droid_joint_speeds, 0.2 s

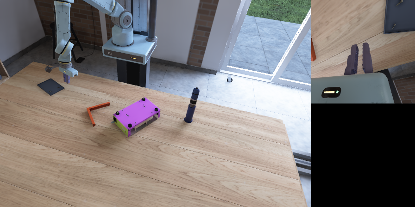R joints 31 47 19 112 -59 19 -135, 557 -151 103, 21 -7 -98, -30 -95 0, 11. Torso joints 566. Base. Camera 1326 542 825, -71 -14 -69, -26 96 7

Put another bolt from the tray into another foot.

[0.61, 0.28, 0.49, -0.35, 0.22, 0.97, -0.46, 0.85, -0.002, 0.000, 0.000, 0.00]
